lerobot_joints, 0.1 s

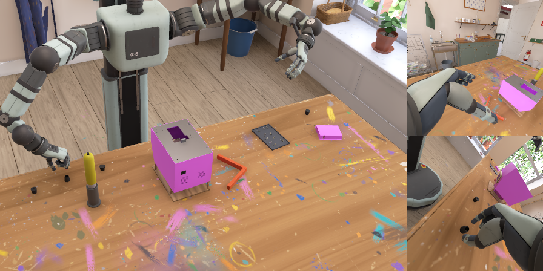R joints 112 37 -38 77 -70 -35 -87, 394 -430 60, 0 0 -100, 20 98 0, 19, tips 12 17 105, 13 61 105, 5 36 62, -8 34 56. L joints 140 57 22 61 -11 -71 -10, 550 377 390, -16 -77 -61, -98 21 0, 81, tips 13 10 103, 18 -89 104, 3 -89 105, -11 -90 102. Torso joints 706. Base. Camera 1664 -603 1218, -67 40 -63, 47 88 7
{"right_j1.pos": 112.0, "right_j2.pos": 36.7, "right_j3.pos": -38.2, "right_j4.pos": 77.1, "right_j5.pos": -70.2, "right_j6.pos": -34.8, "right_j7.pos": -87.2, "right_grip.pos": 23, "right_thumb_x.pos": 12.1, "right_thumb_y.pos": 17.4, "right_thumb_z.pos": 104.6, "right_index_x.pos": 12.7, "right_index_y.pos": 60.6, "right_index_z.pos": 105.4, "right_middle_x.pos": 5.5, "right_middle_y.pos": 36.5, "right_middle_z.pos": 62.4, "right_ring_x.pos": -8.1, "right_ring_y.pos": 33.9, "right_ring_z.pos": 56.0, "left_j1.pos": 140.2, "left_j2.pos": 57.0, "left_j3.pos": 22.1, "left_j4.pos": 60.6, "left_j5.pos": -10.9, "left_j6.pos": -71.0, "left_j7.pos": -9.8, "left_grip.pos": 100, "left_thumb_x.pos": 12.6, "left_thumb_y.pos": 10.3, "left_thumb_z.pos": 103.3, "left_index_x.pos": 17.7, "left_index_y.pos": -89.0, "left_index_z.pos": 104.3, "left_middle_x.pos": 3.4, "left_middle_y.pos": -89.5, "left_middle_z.pos": 105.3, "left_ring_x.pos": -10.6, "left_ring_y.pos": -90.1, "left_ring_z.pos": 102.1, "t1.pos": 705.7, "forward.pos": 0.0, "left.pos": 0.0, "turn_left.pos": 0.0}

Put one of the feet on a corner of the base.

{"right_j1.pos": 109.9, "right_j2.pos": 36.4, "right_j3.pos": -36.0, "right_j4.pos": 76.0, "right_j5.pos": -69.2, "right_j6.pos": -33.8, "right_j7.pos": -86.8, "right_grip.pos": 22, "right_thumb_x.pos": 12.1, "right_thumb_y.pos": 17.5, "right_thumb_z.pos": 104.6, "right_index_x.pos": 12.5, "right_index_y.pos": 60.2, "right_index_z.pos": 105.4, "right_middle_x.pos": 5.5, "right_middle_y.pos": 36.5, "right_middle_z.pos": 62.5, "right_ring_x.pos": -8.1, "right_ring_y.pos": 33.9, "right_ring_z.pos": 56.1, "left_j1.pos": 140.1, "left_j2.pos": 56.9, "left_j3.pos": 22.1, "left_j4.pos": 60.6, "left_j5.pos": -10.9, "left_j6.pos": -71.0, "left_j7.pos": -9.8, "left_grip.pos": 100, "left_thumb_x.pos": 12.6, "left_thumb_y.pos": 10.3, "left_thumb_z.pos": 103.3, "left_index_x.pos": 17.8, "left_index_y.pos": -89.0, "left_index_z.pos": 104.3, "left_middle_x.pos": 3.4, "left_middle_y.pos": -89.5, "left_middle_z.pos": 105.3, "left_ring_x.pos": -10.6, "left_ring_y.pos": -90.1, "left_ring_z.pos": 102.1, "t1.pos": 705.7, "forward.pos": 0.0, "left.pos": 0.0, "turn_left.pos": 0.0}
